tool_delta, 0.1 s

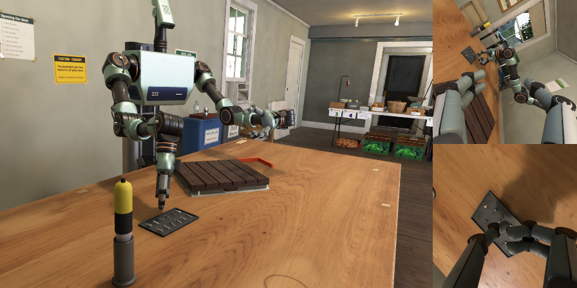R -139 365 827, -1 93 -38, -15 37 92, 0, tips 0 0 146, 12 11 108, -12 11 108. L 135 161 1150, -75 4 -66, -35 -87 34, 65, tips 0 42 145, 12 -40 147, -12 -41 146. Base. Camera 1168, 1 21 98, 100 -5 0

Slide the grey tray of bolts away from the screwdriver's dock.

R499506517500500500500t500500501i500500501m500500500 L500500500500500500501t500500500i500500500m500500500 B500500500
